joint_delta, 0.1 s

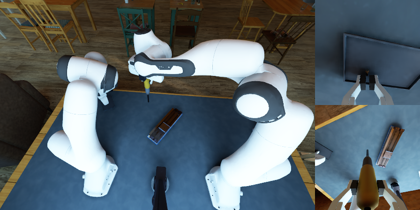R joints 15 19 39 95 -12 70 76, 482 122 351, 0 0 -100, -33 -94 0, 34. L joints 19 38 -33 126 45 28 84, 563 523 21, 0 0 -100, -73 -69 0, 6. Camera -87 7 904, 58 5 -81, 9 -100 0

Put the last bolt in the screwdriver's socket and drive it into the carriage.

R500500500499500501500466 L498502503499503497497510
